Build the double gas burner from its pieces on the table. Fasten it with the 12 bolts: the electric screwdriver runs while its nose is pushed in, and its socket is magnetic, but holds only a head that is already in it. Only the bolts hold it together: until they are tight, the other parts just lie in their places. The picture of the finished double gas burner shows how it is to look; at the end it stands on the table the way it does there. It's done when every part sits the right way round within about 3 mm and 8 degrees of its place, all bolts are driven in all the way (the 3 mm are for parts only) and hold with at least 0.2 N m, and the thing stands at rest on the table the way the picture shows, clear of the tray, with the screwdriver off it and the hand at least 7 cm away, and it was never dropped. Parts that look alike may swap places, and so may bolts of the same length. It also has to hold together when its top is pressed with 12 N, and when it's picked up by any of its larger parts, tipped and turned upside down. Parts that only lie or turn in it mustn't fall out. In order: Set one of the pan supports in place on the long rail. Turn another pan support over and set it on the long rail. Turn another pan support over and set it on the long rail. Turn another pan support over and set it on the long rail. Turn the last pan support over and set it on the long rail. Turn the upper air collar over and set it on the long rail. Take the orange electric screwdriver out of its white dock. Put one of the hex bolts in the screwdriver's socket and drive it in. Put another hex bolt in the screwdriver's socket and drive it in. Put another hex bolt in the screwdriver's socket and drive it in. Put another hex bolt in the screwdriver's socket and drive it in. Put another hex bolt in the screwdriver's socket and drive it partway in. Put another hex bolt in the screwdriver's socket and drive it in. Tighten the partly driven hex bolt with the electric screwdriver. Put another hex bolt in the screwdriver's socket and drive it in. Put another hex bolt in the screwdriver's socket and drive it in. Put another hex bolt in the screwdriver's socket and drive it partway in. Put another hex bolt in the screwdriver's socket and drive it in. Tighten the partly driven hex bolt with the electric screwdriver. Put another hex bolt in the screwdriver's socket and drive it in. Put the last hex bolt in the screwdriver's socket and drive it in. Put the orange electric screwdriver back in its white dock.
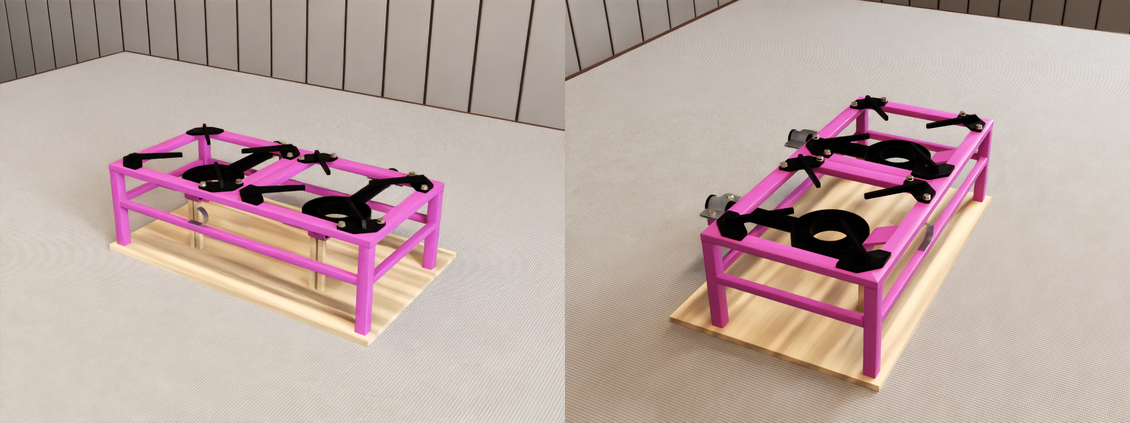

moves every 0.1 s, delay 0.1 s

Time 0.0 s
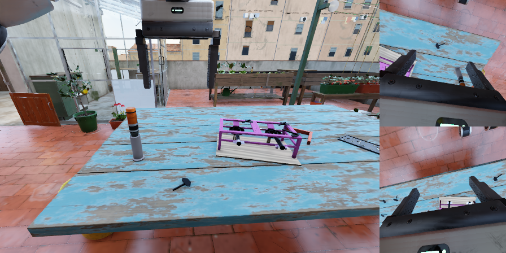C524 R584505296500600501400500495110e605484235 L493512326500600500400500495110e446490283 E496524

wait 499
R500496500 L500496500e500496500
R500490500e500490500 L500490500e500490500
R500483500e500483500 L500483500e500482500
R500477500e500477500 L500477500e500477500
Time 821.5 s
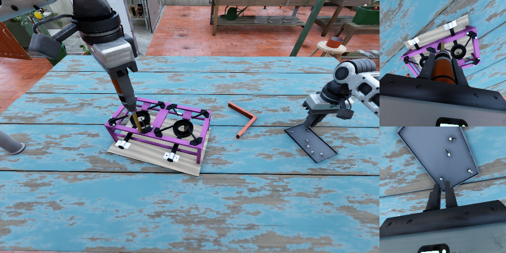C550 R611607342506600500400506500011e613553270 L463555319500600500436500577034e399516290 E500550

R500508497500499494500 L501483501
R500507498500500497500 L501483501
R500506500500500499500 L501486501
R500504500 L501489500
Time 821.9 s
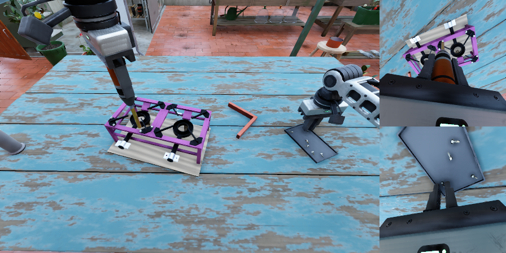C550 R611610341516599500401516499011e613554269 L463549319500600500436500577034e400513290 E500550

hold
R500500500500500500496 L500498500
hold
hold
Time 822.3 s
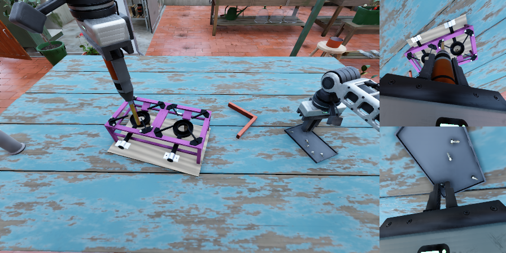C550 R611611341517599500401517499010e612555269 L463547319500600500436500577034e400512290 E500550

hold
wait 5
Re494509499 Le505522508
hold
hold
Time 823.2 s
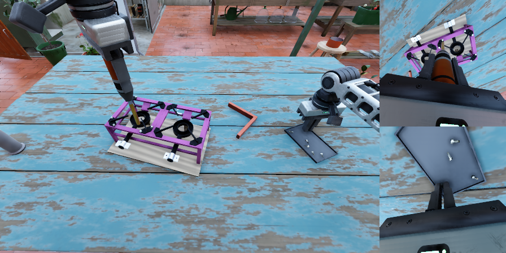C550 R611611341517599500401517499007e612556269 L463547319500600501436500577034e401516291 E500550

hold
hold
R499498499
R497498497
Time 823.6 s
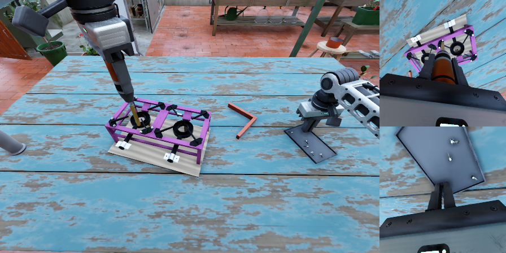C550 R612614342517599500401517499007e612560270 L464550321500600500436500577034e403521294 E500550

R495499495
R495501495
R497502497
hold
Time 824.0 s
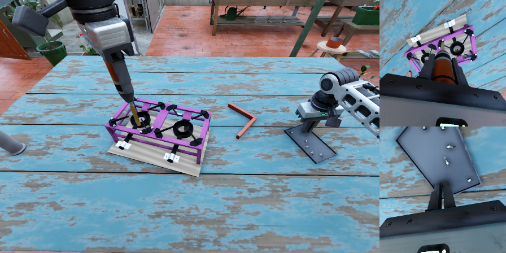C550 R610614340517599500401517499007e613560269 L465550321500600500436500577034e403521294 E500550

R500500499500500500507
hold
R499500500
hold
